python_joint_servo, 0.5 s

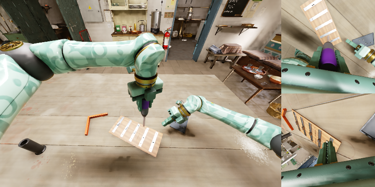R joints 60 46 -71 92 -96 74 4, 452 -133 831, -16 66 -73, 3 -74 -68, 2. L joints 109 12 -88 102 -115 111 -101, 409 -8 1045, -1 -1 -100, 43 -90 0, 33. Torso joints 302. Base. Camera 164 2 1343, 73 2 -68, 3 -100 0
right.servo_j([1.046, 0.806, -1.241, 1.612, -1.669, 1.297, 0.071])
right.gripper.move(0.002)
left.servo_j([1.908, 0.218, -1.544, 1.780, -2.008, 1.944, -1.761])
left.gripper.move(0.033)
torso.move(0.302)
base.move(0.000, 0.000, 0.000)

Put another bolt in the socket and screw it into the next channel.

right.servo_j([0.920, 0.745, -1.146, 1.576, -1.465, 1.255, -0.904])
right.gripper.move(0.004)
left.servo_j([1.909, 0.218, -1.543, 1.779, -2.007, 1.945, -1.761])
left.gripper.move(0.023)
